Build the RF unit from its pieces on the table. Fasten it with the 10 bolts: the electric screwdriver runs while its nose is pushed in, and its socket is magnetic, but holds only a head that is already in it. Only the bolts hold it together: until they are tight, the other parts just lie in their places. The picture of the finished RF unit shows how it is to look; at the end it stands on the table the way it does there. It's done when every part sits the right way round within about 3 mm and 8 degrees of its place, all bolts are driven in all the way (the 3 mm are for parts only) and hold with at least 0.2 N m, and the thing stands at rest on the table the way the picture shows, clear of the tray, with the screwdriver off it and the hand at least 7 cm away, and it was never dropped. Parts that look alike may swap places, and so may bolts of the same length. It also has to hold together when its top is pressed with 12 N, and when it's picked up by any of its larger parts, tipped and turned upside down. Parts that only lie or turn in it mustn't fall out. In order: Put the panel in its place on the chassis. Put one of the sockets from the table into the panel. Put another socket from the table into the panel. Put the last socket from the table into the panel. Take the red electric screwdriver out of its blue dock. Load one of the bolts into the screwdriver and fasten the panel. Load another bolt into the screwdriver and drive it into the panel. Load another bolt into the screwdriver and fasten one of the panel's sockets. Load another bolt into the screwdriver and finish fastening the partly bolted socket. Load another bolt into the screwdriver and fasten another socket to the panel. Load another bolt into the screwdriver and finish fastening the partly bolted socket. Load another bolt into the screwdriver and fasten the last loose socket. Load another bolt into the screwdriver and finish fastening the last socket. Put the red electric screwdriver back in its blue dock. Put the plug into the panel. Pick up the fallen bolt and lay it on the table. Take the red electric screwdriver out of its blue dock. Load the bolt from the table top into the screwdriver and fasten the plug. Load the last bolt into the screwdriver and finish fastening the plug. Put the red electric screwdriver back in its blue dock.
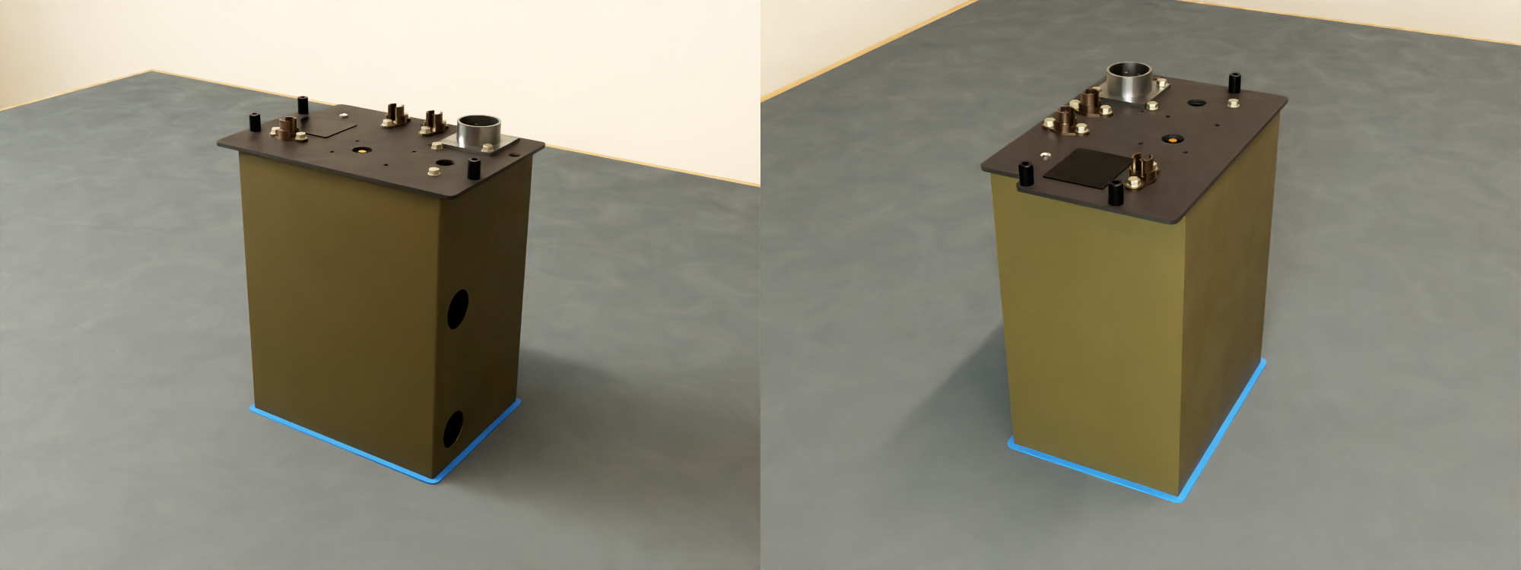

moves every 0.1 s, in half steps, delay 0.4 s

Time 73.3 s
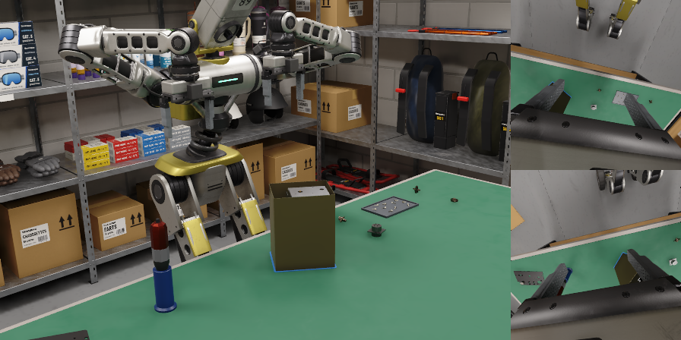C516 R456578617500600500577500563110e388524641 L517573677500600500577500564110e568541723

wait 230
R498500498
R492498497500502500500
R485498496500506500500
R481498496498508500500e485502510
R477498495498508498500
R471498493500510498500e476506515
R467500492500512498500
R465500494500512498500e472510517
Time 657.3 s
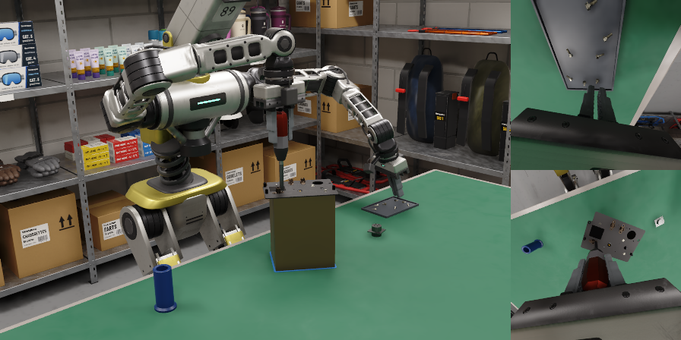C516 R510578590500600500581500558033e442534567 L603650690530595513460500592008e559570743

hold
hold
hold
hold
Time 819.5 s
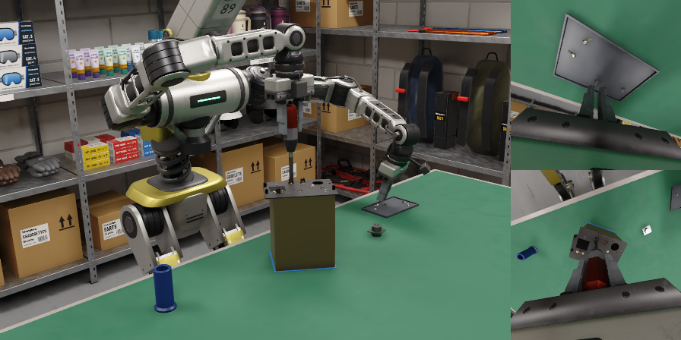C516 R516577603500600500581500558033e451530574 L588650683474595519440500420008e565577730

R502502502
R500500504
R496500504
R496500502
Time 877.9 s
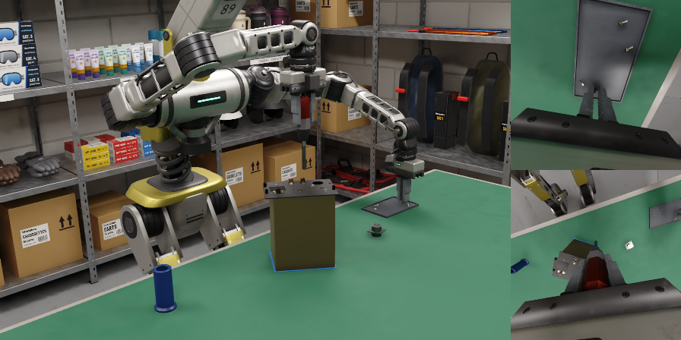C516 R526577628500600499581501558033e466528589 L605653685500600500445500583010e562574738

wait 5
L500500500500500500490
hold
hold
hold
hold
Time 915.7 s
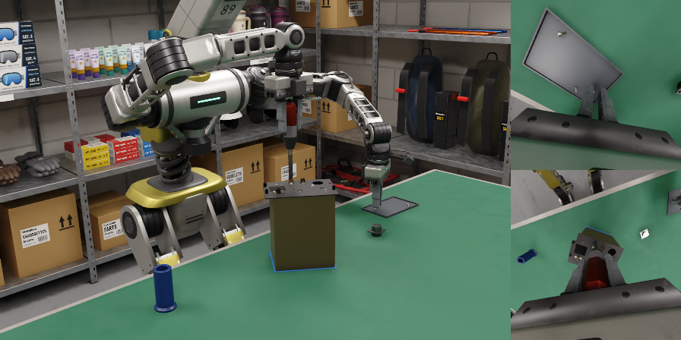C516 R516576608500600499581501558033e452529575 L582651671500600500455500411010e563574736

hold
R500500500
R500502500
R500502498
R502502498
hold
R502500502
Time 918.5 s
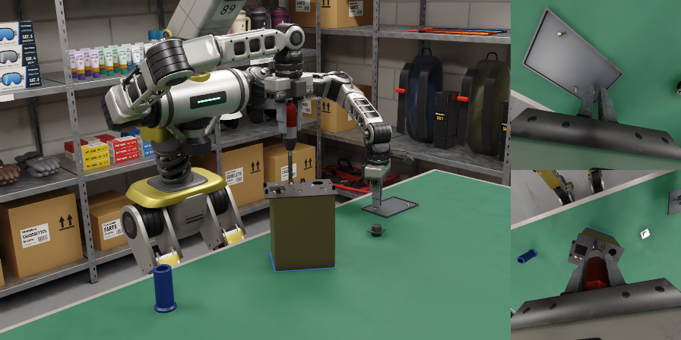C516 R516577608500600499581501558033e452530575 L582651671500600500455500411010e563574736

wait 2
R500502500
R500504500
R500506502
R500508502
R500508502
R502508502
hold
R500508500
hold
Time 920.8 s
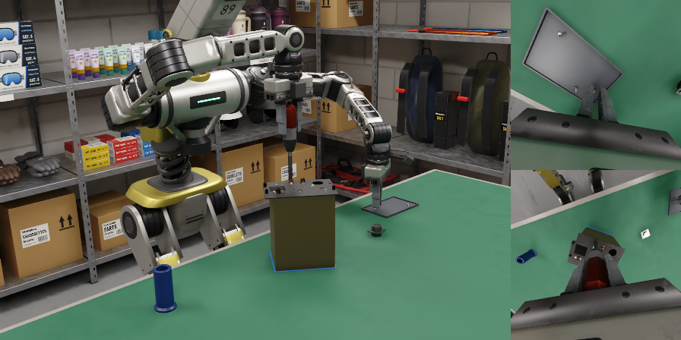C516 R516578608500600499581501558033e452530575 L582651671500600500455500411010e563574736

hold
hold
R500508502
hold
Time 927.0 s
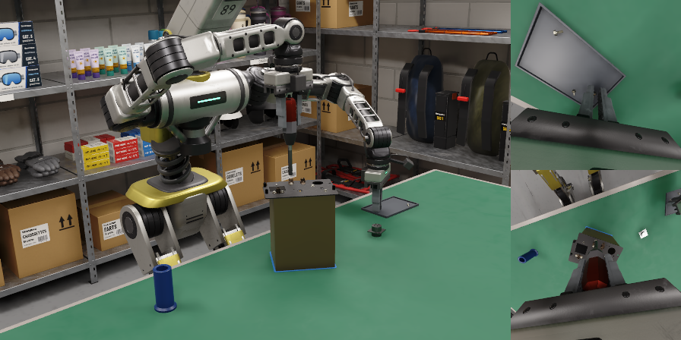C516 R516573608500600500581500558033e452529576 L582654671500600500455500411010e563575736

hold
hold
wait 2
L500500500500500500490
hold
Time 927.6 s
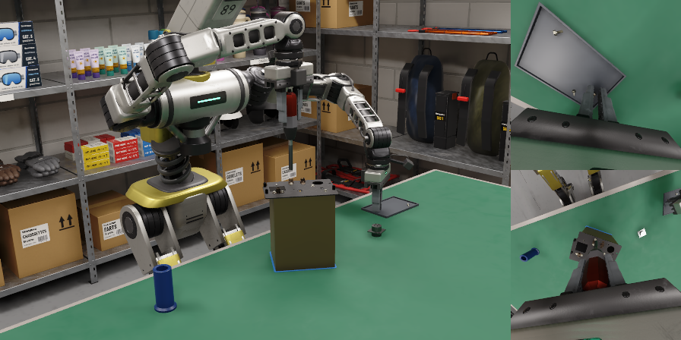C516 R516571608500600500581500558033e452528577 L582654671500600500455500411010e563575736

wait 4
L500498500
L500494500
L502490502
L507490505
L511494509
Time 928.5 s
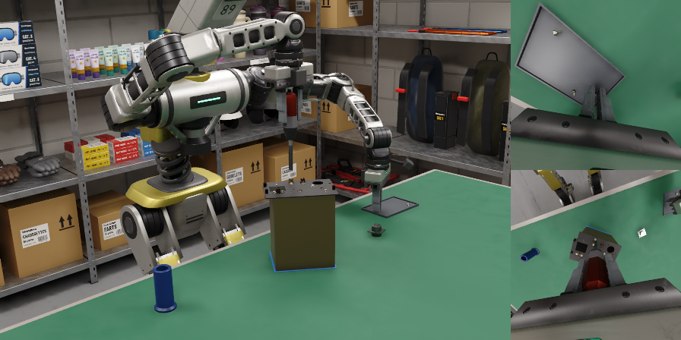C516 R516571608500600500581500558033e452528577 L582654671500600500455500411006e563575736

L511502509
L507508507
L502510504
L500508502
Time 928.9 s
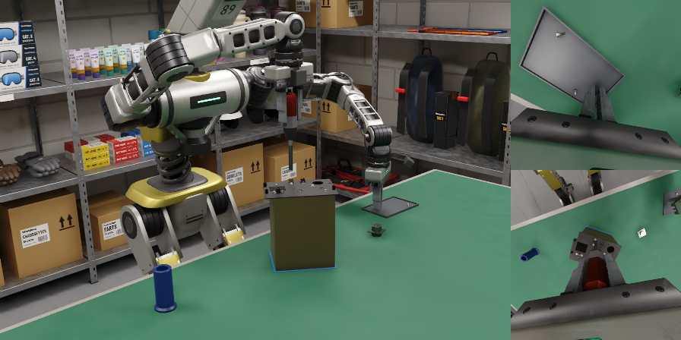C516 R516571608500600500581500558033e452528577 L583653671500600500455500411006e563574736

hold
hold
hold
hold
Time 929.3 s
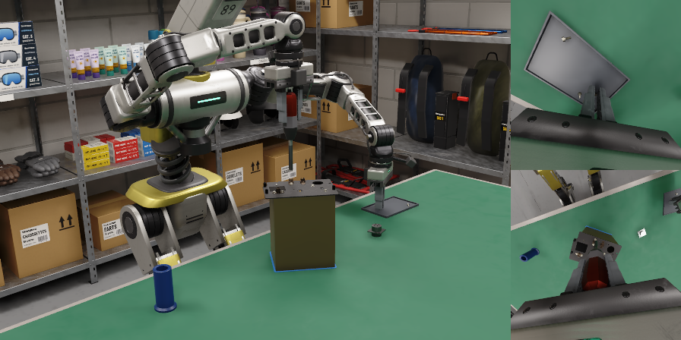C516 R516571608500600500581500558033e452528577 L584654673500600500455500411006e563574737

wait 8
L500500500500500500509
hold
L500500500500500500514
L500500500500500500504
hold
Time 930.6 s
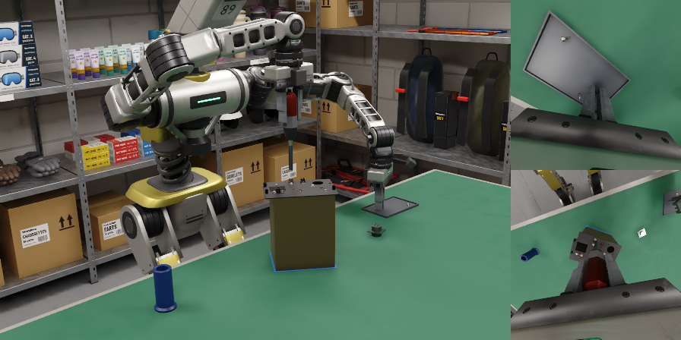C516 R516571608500600500581500558033e452528577 L584654673500600500455500411006e563574736

hold
hold
hold
hold
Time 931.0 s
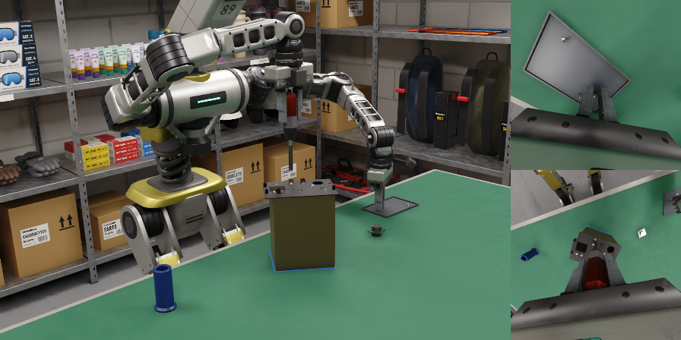C516 R516571608500600500581500558033e452528577 L585654673500600500455500411011e563574736

L500498500500500500504
L500496500
L498492500500498500500
L496488500500494500494
L492488503500488500500
L488490503500484500500
L487494506500482500500
L487496506500482500500
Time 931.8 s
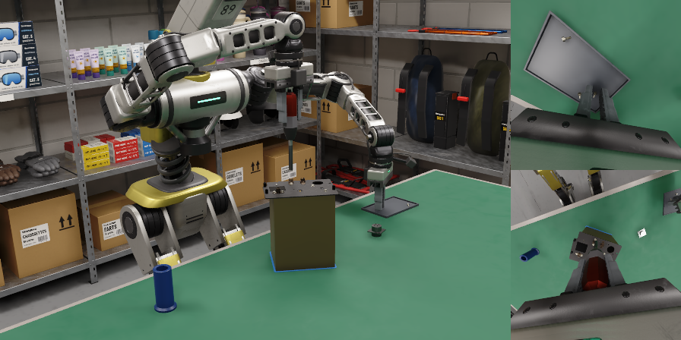C516 R516571608500600500581500558033e452528577 L584654673500600500455500410015e563574737

L491498505500484500500
L492498503500486500500
hold
L498500500
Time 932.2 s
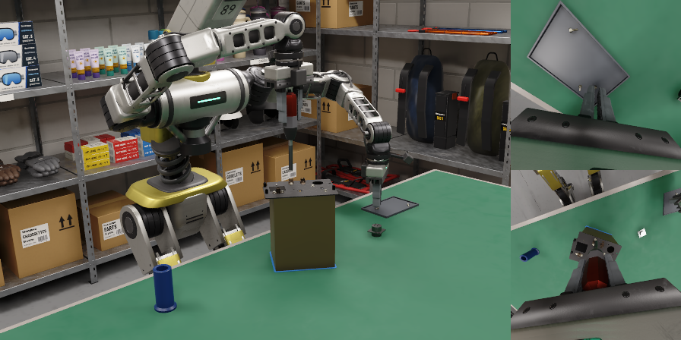C516 R516571608500600500581500558033e452528577 L582651673500600500466500406007e562573738

hold
hold
hold
hold
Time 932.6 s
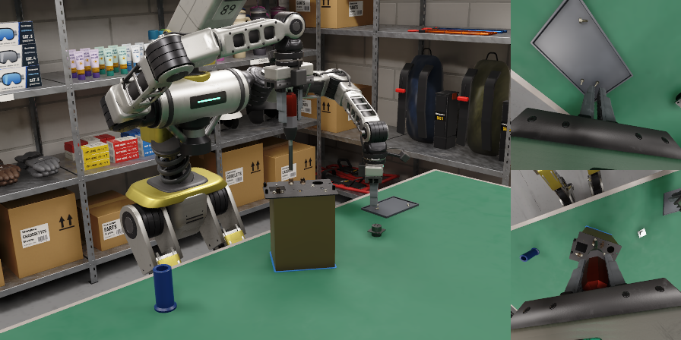C516 R516571608500600500581500558033e452528577 L580651674500600500475500403007e561572739

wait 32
L500504502500508500500
L500508504500524500500
L500512504500532500500
L498514504500530500500
L498514502500522500500
L500510500
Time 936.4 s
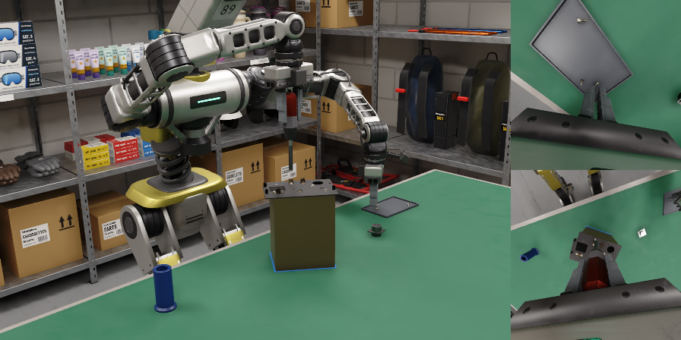C516 R516571608500600500581500558033e452528577 L580652674500600500470500405007e561572739

L500506500
hold
hold
hold
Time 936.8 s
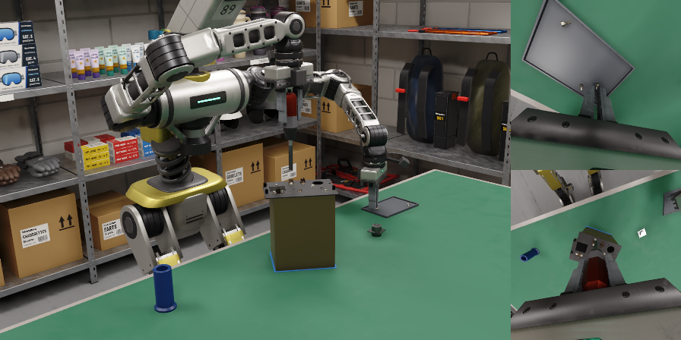C516 R516571608500600500581500558033e452528577 L580654675500600500452500412007e561573739

hold
hold
hold
L500502500500500500493
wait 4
L500498500
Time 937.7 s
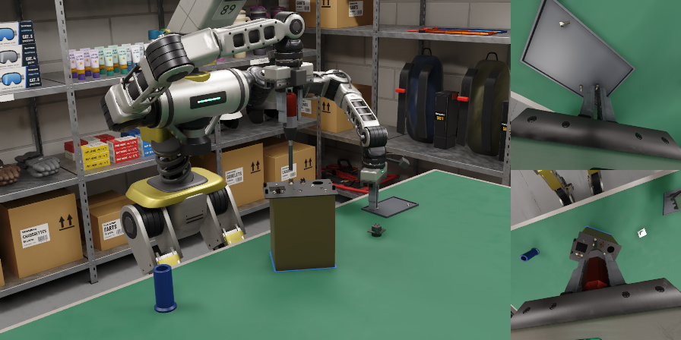C516 R516571608500600500581500558033e452528577 L580655675500600500453500412002e561573739

L500494500
L502488500
L502484500
L500484500
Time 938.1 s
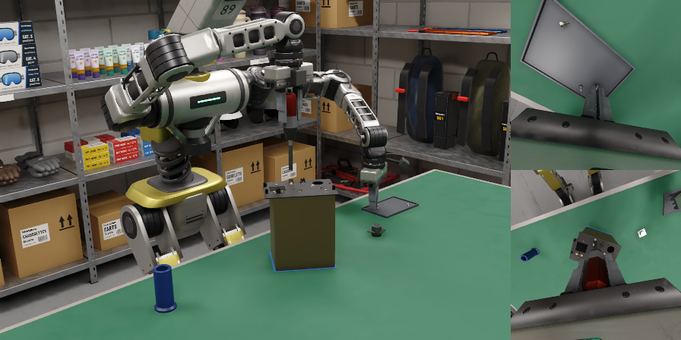C516 R516571608500600500581500558033e452528577 L580655675500600500453500412002e561573739

L500488500
L500492500
hold
hold
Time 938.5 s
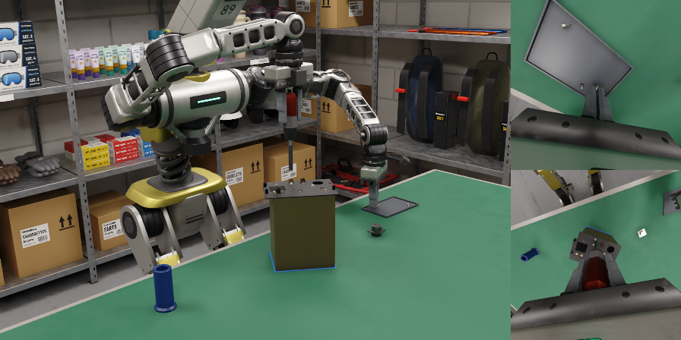C516 R516571608500600500581500558033e452528577 L581653675500600500453500412002e561572739

hold
hold
hold
hold
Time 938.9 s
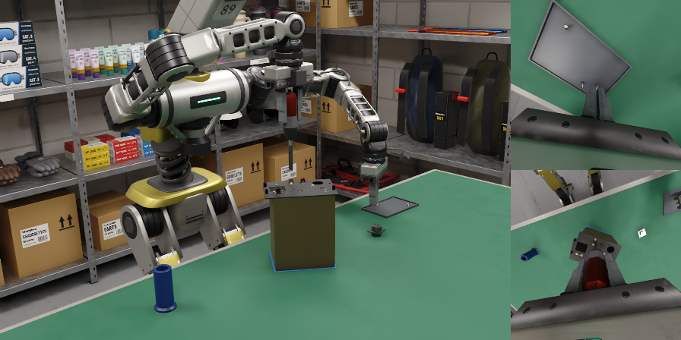C516 R516571608500600500581500558033e452528577 L581651675500600500453500412002e561572740

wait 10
R500498502
R503498508e503492506 L498494498498504502500
R506500515 L493486495496506502500
R511506527 L485476488493516507500
R518510538 L473470479487528514500
R526514551 L462464468480540518500
R529516559 L453458457470552522500
R526516555 L442458450463562524500
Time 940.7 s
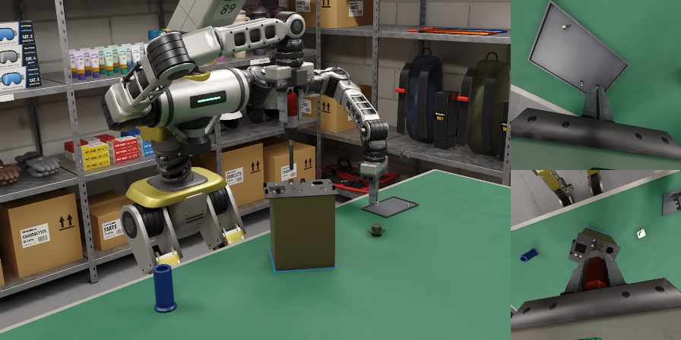C516 R517571609500600500581500558033e453527578 L580650674499600499451499413002e561571740

R522514548 L436462447456566523500
R516510536 L433462443450568522500
R511506525 L433460443444566519500
R505500511 L433460445437562515500
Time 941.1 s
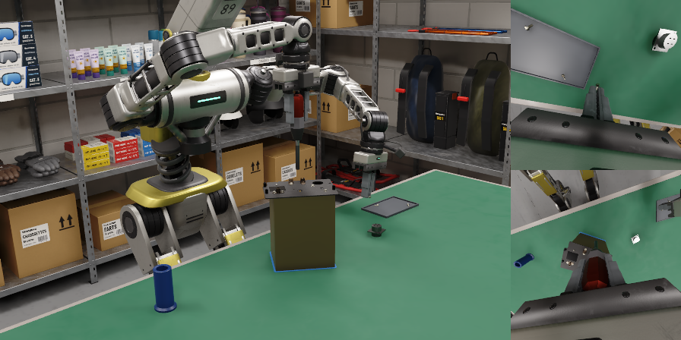C516 R522574620500600500581500558033e460528583 L572642668485598486429480432002e560569741

R500498504 L434462447433560512500
L434462449430556508500e507508487
L436462453426550506500
L436462455424544503500
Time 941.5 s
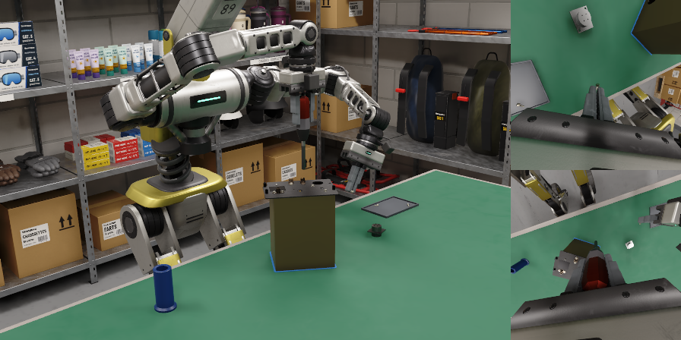C516 R526577627500600500581500558033e466529589 L560634657461587470414454478002e561570741

L436460455424536501500
L441462456430530500500
L447470460440524501500e509530475
L456480465456516499500
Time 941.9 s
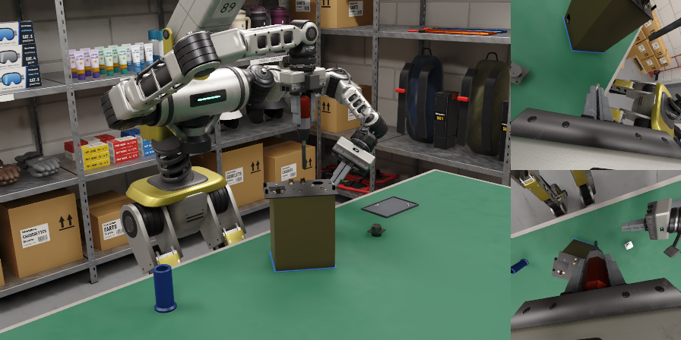C516 R526577628500600500581500558033e466528589 L544625645436560452423455546002e562572738

L465486472468510500500
L474494481482504500500
L482502486
L489504491498500498500
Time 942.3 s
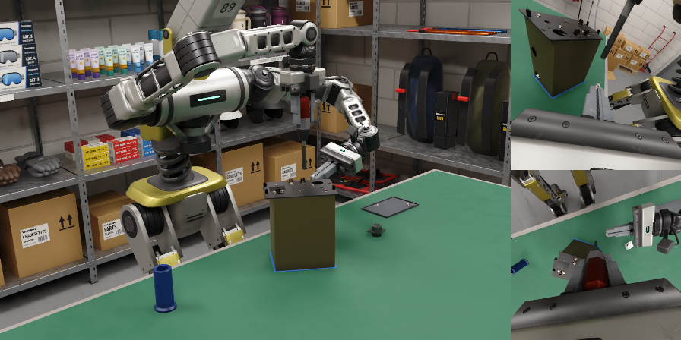C516 R526577628500600500581500558033e466528589 L531618635423532444438487578002e563578734

L491502495
hold
hold
hold
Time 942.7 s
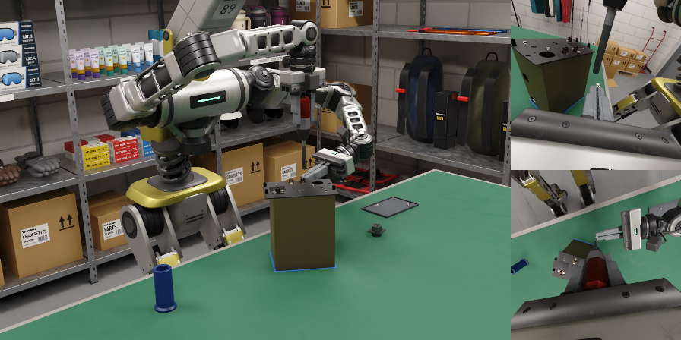C516 R526577628500600500581500558033e466529589 L525616630421523443442499581002e564582731

hold
hold
hold
hold
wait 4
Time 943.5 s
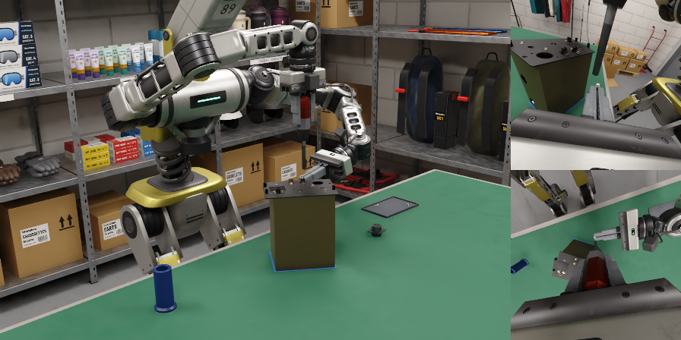C516 R526577628500600500581500558033e466529589 L524616630421524443442500581002e564583730

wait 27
R498502502
R494506505
R491512507
R491516507
R495516507
R498510502500502500500
R500504500
R502502500
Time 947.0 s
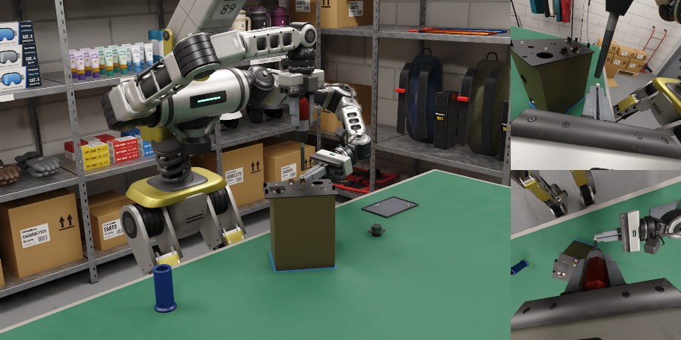C516 R525579629500600500581500558033e466529589 L524616630421524443442500581002e564583730

hold
hold
hold
hold
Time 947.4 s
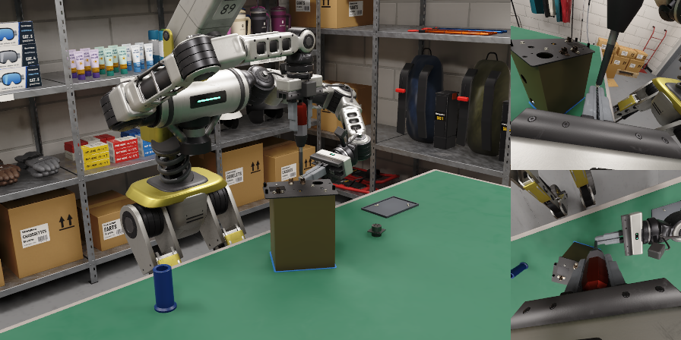C516 R524581630500600500582500558033e466530588 L524616630421524443442500581002e564583730

R498500500e496494502
hold
R498500498
R500500498
R502500498
hold
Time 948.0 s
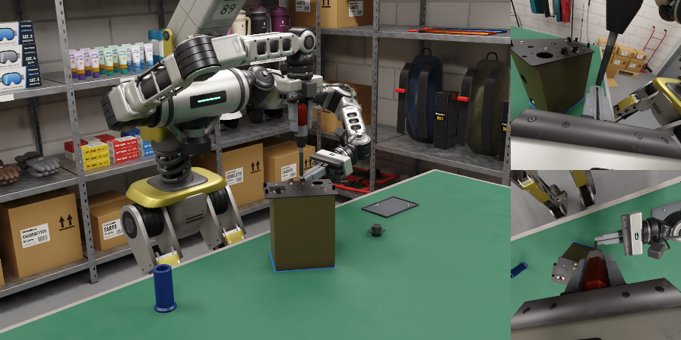C516 R525582630500600500582500558033e466530588 L524617630421524443442500581002e564583730

R502500500
R502500502
R500500502
hold
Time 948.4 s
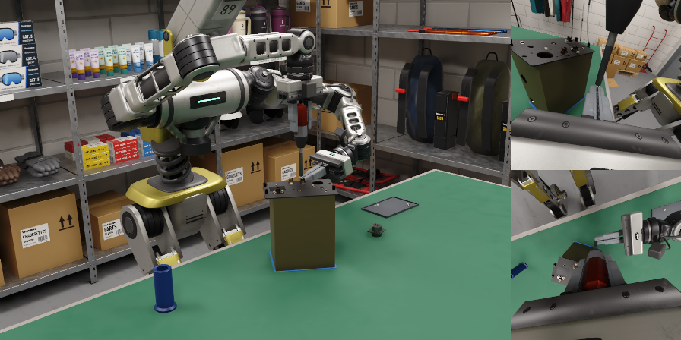C516 R525582630500600500582500558033e465530588 L524617630421524443442500581002e564583730

R498500500
hold
hold
hold
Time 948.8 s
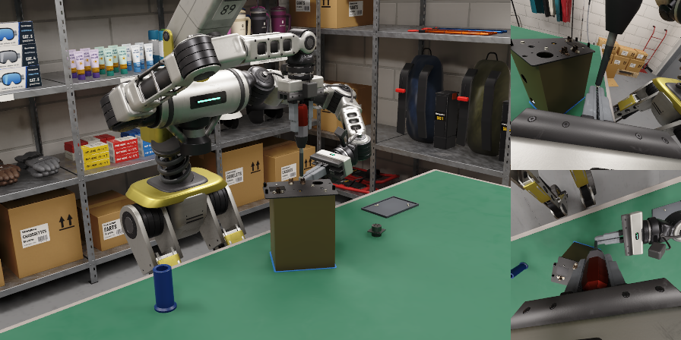C516 R525582630499600500582501558033e466530589 L525617630421524443442500581002e564583730

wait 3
R500500500500496500500
R500500500500474500500
R502498500500450500500
R502498500500440500500
R500498502500440500500
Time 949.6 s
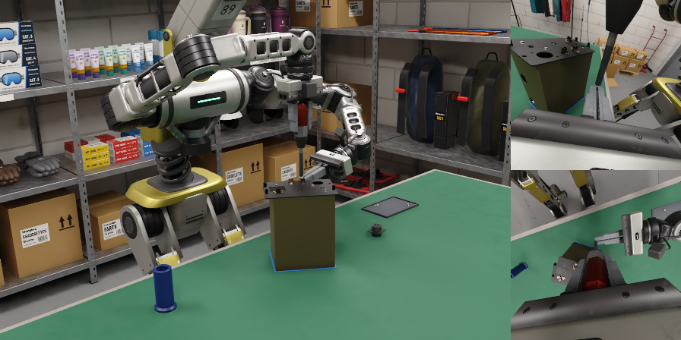C516 R524582630500600500582500558033e466530588 L524617630421524443442500581002e564583730

R498500502500438498500
R498500502500438498500
R500500500502440500500 L500500500500500502500
R500498500502440500500e502508498
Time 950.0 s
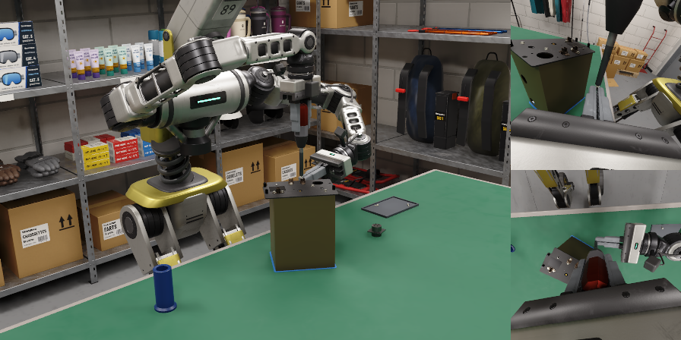C516 R525582630499600500565501576033e467532588 L524616630421524443442500581002e564583730

R500498500500438500500
R498496500500442500500
R500496500500464500500
hold
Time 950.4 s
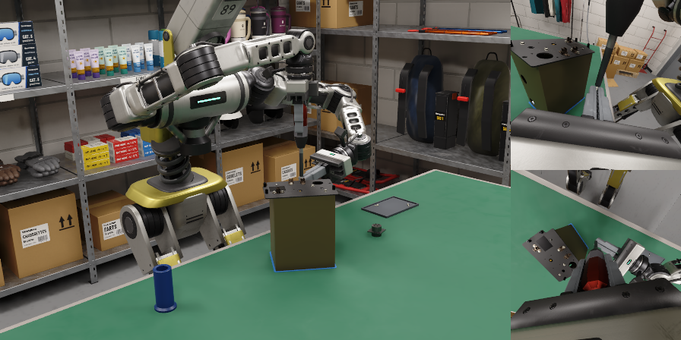C516 R524582630500600499519501598033e468535586 L524616630421523443442500581001e564583730

L500500500
hold
hold
hold
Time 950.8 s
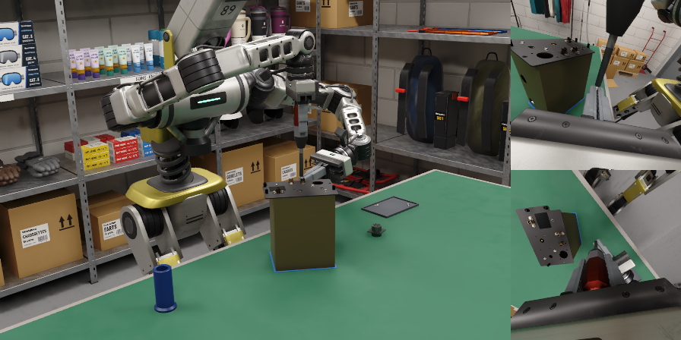C516 R524582630500600500481501598033e468537586 L524616630421523443442500581001e564583730

hold
hold
hold
hold
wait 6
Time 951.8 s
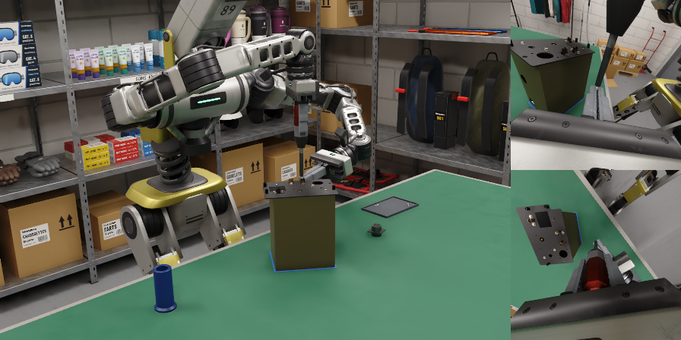C516 R524582630500600499481501598033e468537586 L524616630421523443442500581001e564583730

hold
hold
hold
hold
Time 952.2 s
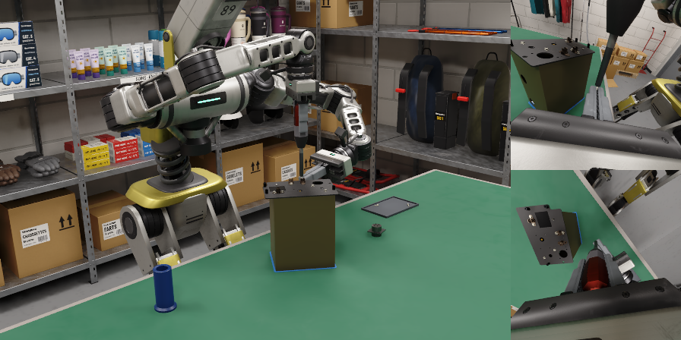C516 R524582630500600499481501598033e468537586 L524616630421523443442500581001e564583730

hold
hold
hold
hold
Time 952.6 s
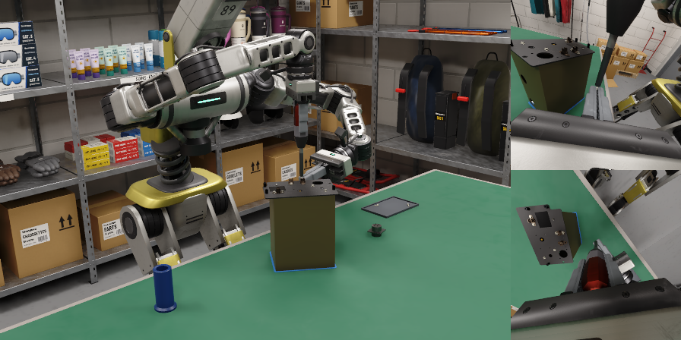C516 R524582630500600499481501598033e468537586 L524616630421523443442500581001e564583730

hold
hold
hold
hold
hold
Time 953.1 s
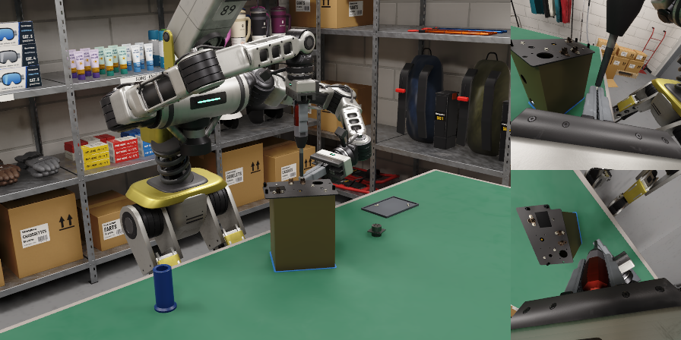C516 R524582630500600499481501598033e468537586 L524616630421523443442500581001e564583730

hold
L500502500500500498514
L500502500500500498512
L500500500500500500500
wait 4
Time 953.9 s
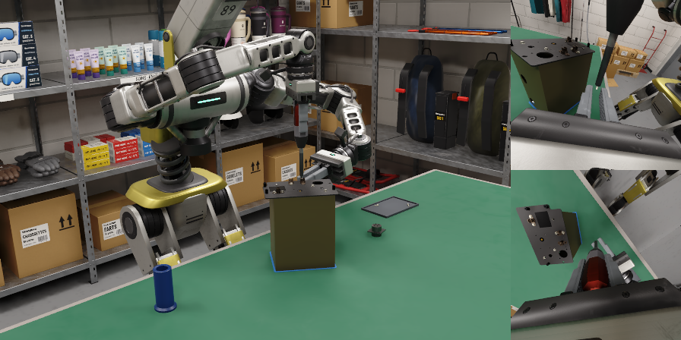C516 R524582630500600499481501598033e468537586 L524617630421524443442500581014e564583730

hold
R500494500 L504498504
R500490500 L509496509
R500482498500502500500 L518496514504500500500
R499470492500510500500 L526500519512496501500
R500460482500520500500 L537506524524492501503
R501454472500534500500 L544514533538488502500
R499452460500550500500 L553522540551482502495
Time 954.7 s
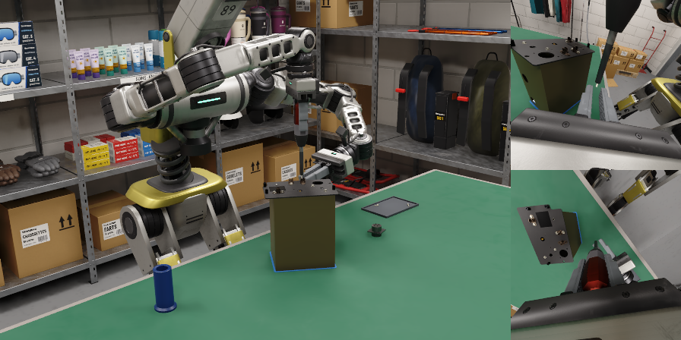C516 R524581630500600500481500598033e468536586 L525616631421523443442500581013e564583731

R498458446500566500500 L558530546563474503500
R495470438500576500500e470476483 L560538550573468504500
R495488436500582500500 L564540551577460501500
R495504438500578500500 L568540553574454500500
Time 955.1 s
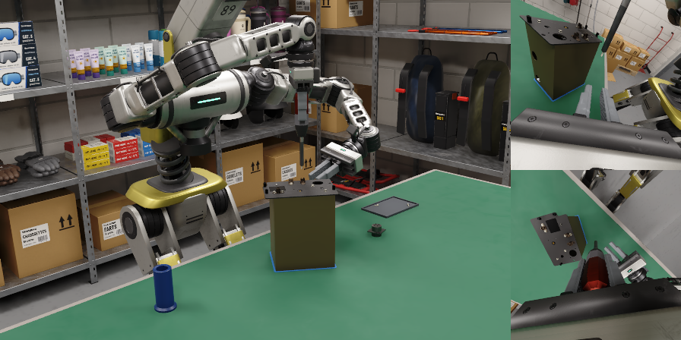C516 R525572625500600500500500600033e466533587 L534618637425535444436482575014e563578735

R498514446500566500500 L569540555572450498500
R499518458500552500500 L567538555568446494503
R501516472500536500500 L565538555563440491500
R500512482498522500500 L563538557559436489500
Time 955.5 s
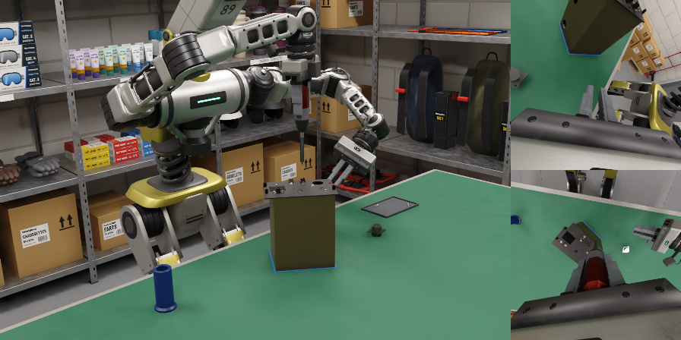C516 R524568612500600500555500584033e460528583 L548626648438562452422450537011e561572739

R499506492498510500500 L565538557555434486496
L565534557552432482500
R500498500 L565532555546430479500
L562530551540432477500
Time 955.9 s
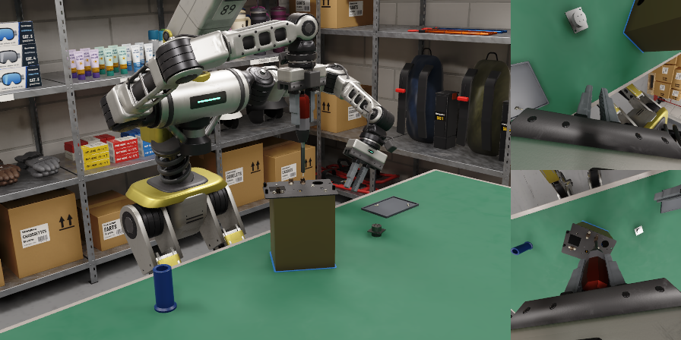C516 R524572604500600500580500560033e457530579 L562634660459585467417450476014e560569742

L555530544532440478500
L544528535524450481500
L531528525517464486500
L518526516511478491500
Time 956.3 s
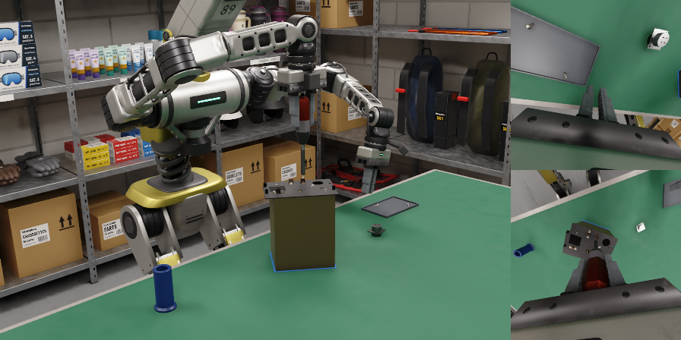C516 R523572603500600499581501558033e457530579 L576641672484598485438478424010e559568744

L507522509505490493500
L500516504502496498500
L500512500
L502508500
